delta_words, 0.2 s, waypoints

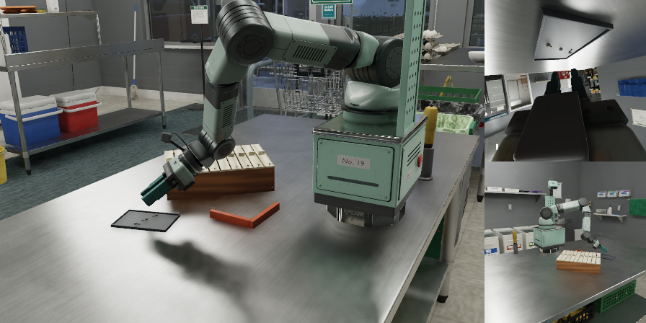R -249 447 1097, -79 57 -23, 28 0 -96, 24. Camera 513, -1 31 95, 100 3 0

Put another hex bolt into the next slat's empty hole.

R down 23 away 1 tipnear 1 ccw 2 tipleft 4
